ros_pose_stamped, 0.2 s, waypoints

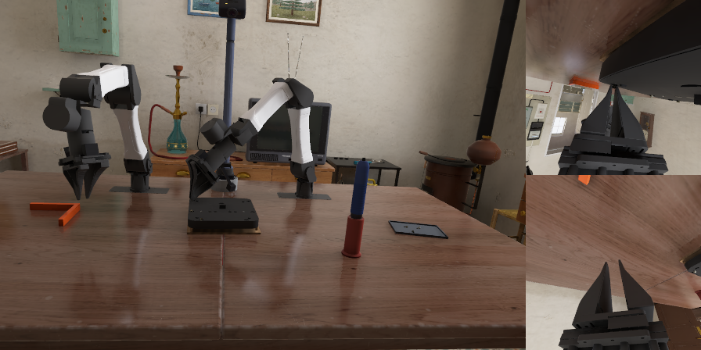R 472 -344 105, 22 19 -96, -68 74 -1, 18. L 281 -93 52, 37 -66 -65, 87 50 -1, 6. Camera 1360 -9 386, -97 11 -23, 10 99 7
right_pose: {position: {x: 0.4715, y: -0.3436, z: 0.1050}, orientation: {x: -0.360, y: 0.921, z: 0.047, w: 0.138}}
right_gripper: {position: 0.0182}
left_pose: {position: {x: 0.2811, y: -0.0927, z: 0.0520}, orientation: {x: 0.453, y: 0.788, z: -0.214, w: 0.358}}
left_gripper: {position: 0.0063}

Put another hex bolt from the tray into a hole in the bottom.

right_pose: {position: {x: 0.4712, y: -0.3435, z: 0.1055}, orientation: {x: -0.365, y: 0.920, z: 0.046, w: 0.137}}
left_pose: {position: {x: 0.2811, y: -0.0929, z: 0.0529}, orientation: {x: 0.453, y: 0.787, z: -0.215, w: 0.360}}
left_gripper: {position: 0.0142}
